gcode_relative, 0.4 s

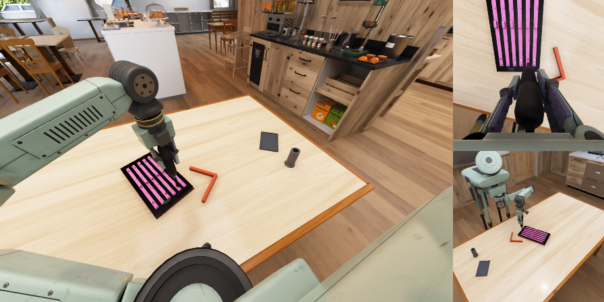R 600 -7 186, 1 0 -100, 36 -93 0, 31. Base. Head -26 45. Camera 229 -36 551, 63 -31 -71, -44 -90 0

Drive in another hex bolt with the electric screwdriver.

G91 G1 X8.6 Y3.4 Z-2.0 A0.0 B0.0 C0.0 S0.5
